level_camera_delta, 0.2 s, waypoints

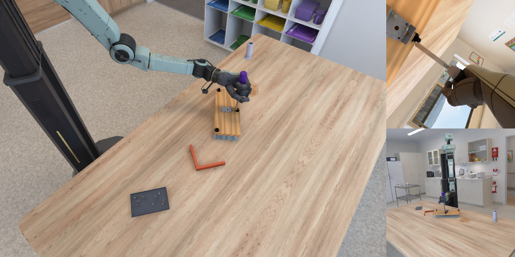R 232 735 754, 40 8 -92, 92 3 40, 0, tips 44 75 124, 27 49 78, 7 48 78, -13 45 71. Base. Camera 945, 0 78 63, 100 0 0

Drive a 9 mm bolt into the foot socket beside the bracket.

R500500500501500500500t500502499i500507493m500508494r499504496
